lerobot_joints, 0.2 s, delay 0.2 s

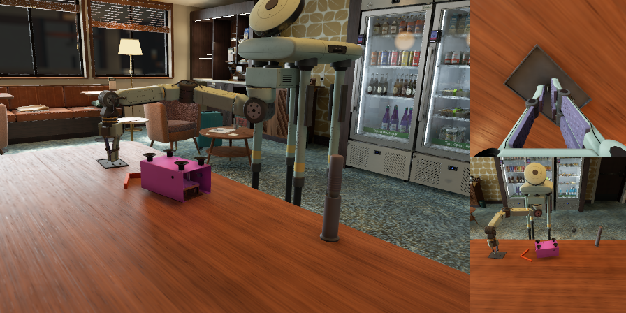R joints 67 100 -99 70 -77 85 143, 753 -342 28, -1 -1 -100, -62 78 0, 11. Torso joints 581. Base. Camera 1302 1182 419, -61 -76 -24, -78 62 2
{"j1.pos": 67.4, "j2.pos": 100.2, "j3.pos": -99.1, "j4.pos": 69.9, "j5.pos": -77.4, "j6.pos": 85.3, "j7.pos": 142.7, "grip.pos": 9, "t1.pos": 581.0, "forward.pos": 0.0, "left.pos": 0.0, "turn_left.pos": 0.0}

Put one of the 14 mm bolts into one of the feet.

{"j1.pos": 67.5, "j2.pos": 99.6, "j3.pos": -99.6, "j4.pos": 70.1, "j5.pos": -77.8, "j6.pos": 84.6, "j7.pos": 142.8, "grip.pos": 9, "t1.pos": 581.1, "forward.pos": 0.0, "left.pos": -0.2, "turn_left.pos": 0.0}
